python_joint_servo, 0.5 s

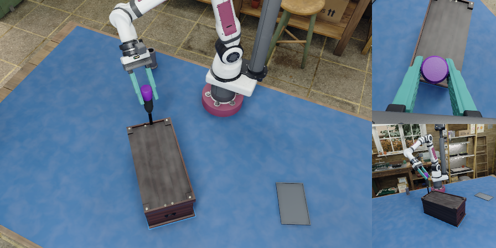R joints 50 9 107 13 91 39, 317 -145 299, 41 48 -78, 76 -64 1, 35. Camera 835 221 1068, -51 -24 -82, -42 91 0
arm.servo_j([0.881, 0.151, 1.867, 0.224, 1.581, 0.675])
arm.gripper.move(0.035)

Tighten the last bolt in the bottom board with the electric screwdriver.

arm.servo_j([0.878, 0.156, 1.871, 0.226, 1.571, 0.676])
arm.gripper.move(0.025)
